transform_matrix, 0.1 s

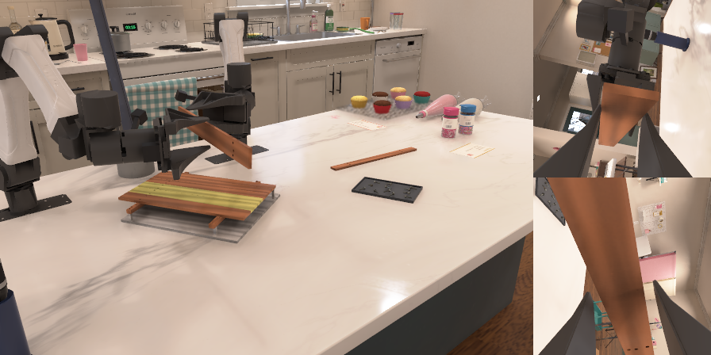R 449 -23 974, 37 93 -3, 3 2 100, 51. L 332 13 978, 56 -83 2, -2 -4 -100, 34. Camera 1176 -420 1209, -75 55 -37, 60 80 -3
right matrix: -0.927 0.031 0.373 0.449 0.373 0.018 0.928 -0.023 0.022 0.999 -0.028 0.974; gripper: 0.051
left matrix: -0.830 -0.020 0.557 0.332 -0.556 -0.038 -0.830 0.013 0.038 -0.999 0.020 0.978; gripper: 0.034

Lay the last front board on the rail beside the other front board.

right matrix: -0.929 0.023 0.371 0.448 0.371 0.016 0.929 -0.027 0.015 1.000 -0.023 0.978
left matrix: -0.831 -0.021 0.555 0.333 -0.554 -0.037 -0.831 0.017 0.038 -0.999 0.019 0.978; gripper: 0.031
